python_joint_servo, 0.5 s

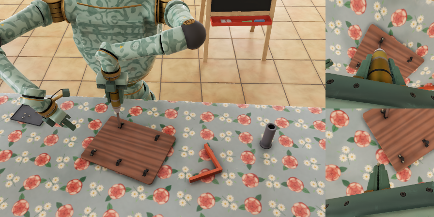R joints 103 37 -110 93 135 -71 102, 498 -116 101, -17 39 -90, 62 75 21, 2. L joints 117 21 -106 115 124 -88 117, 410 48 172, 1 0 -100, 0 100 0, 37. Torso joints 261. Base. Camera 1279 308 1012, -70 -6 -71, -8 100 -1
right.servo_j([1.803, 0.639, -1.920, 1.617, 2.363, -1.234, 1.776])
right.gripper.move(0.002)
left.servo_j([2.036, 0.366, -1.857, 2.007, 2.168, -1.537, 2.037])
left.gripper.move(0.037)
torso.move(0.261)
base.move(0.000, 0.000, 0.000)

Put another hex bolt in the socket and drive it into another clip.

right.servo_j([1.812, 0.459, -2.022, 1.583, 2.341, -0.996, 2.315])
right.gripper.move(0.000)
left.servo_j([2.035, 0.365, -1.858, 2.005, 2.171, -1.538, 2.035])
left.gripper.move(0.027)
